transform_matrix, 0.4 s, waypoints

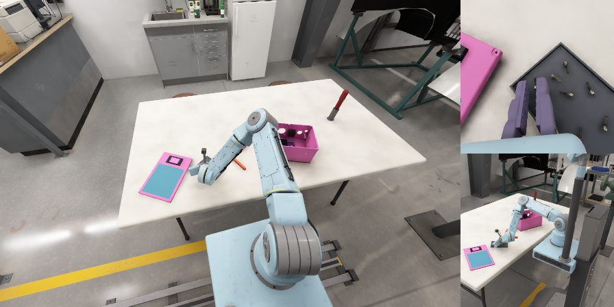R 587 176 785, 79 7 -61, 10 -100 1, 11. Base. Camera 14 165 1564, 61 -16 -78, -25 -97 0
matrix: 0.610 0.100 0.786 0.587 0.067 -0.995 0.074 0.176 0.790 0.008 -0.614 0.785; gripper: 0.011
base: 0.000 0.000 0.000

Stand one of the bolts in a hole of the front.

matrix: 0.610 0.104 0.785 0.590 0.070 -0.995 0.077 0.176 0.789 0.008 -0.614 0.778
